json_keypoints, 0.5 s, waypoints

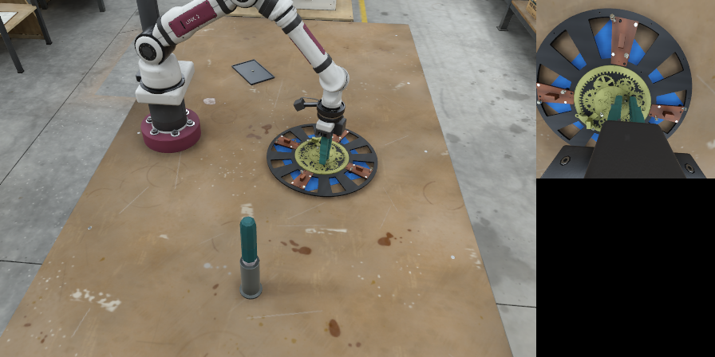R 451 -91 789, 0 0 -100, -36 -93 0, 13. Camera 385 -996 1563, -7 72 -69, 100 10 0
{"arm": {"points": [451.6, -90.6, 908.9, 457.0, -75.4, 788.8, 445.1, -106.1, 788.9]}}

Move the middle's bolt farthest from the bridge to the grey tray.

{"arm": {"points": [451.5, -90.6, 908.0, 457.5, -74.2, 787.9, 444.6, -107.7, 788.1]}}
